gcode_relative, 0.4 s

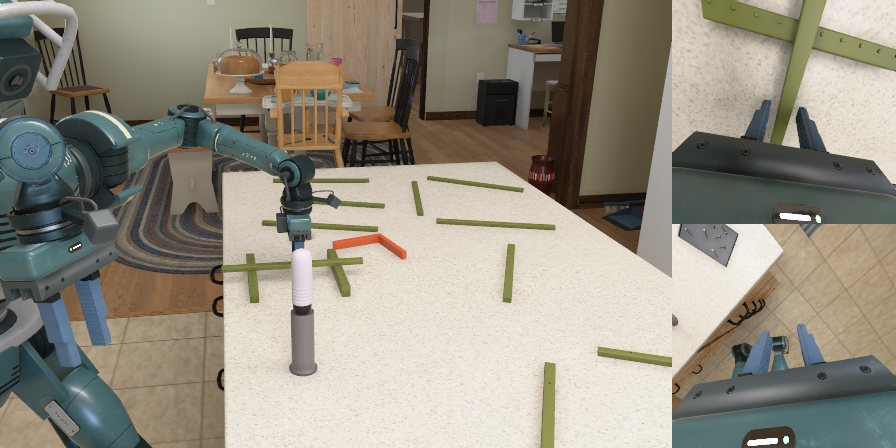R 422 -265 263, 17 0 -99, 0 -100 0, 36. L 318 500 34, 0 0 -100, 50 -86 0, 36. Base. Camera 892 -751 622, -34 88 -34, 93 36 0

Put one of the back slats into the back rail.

T2 G91 G1 X3.5 Y-7.9 Z39.6 A0.0 B-0.5 C-1.1 S36.2
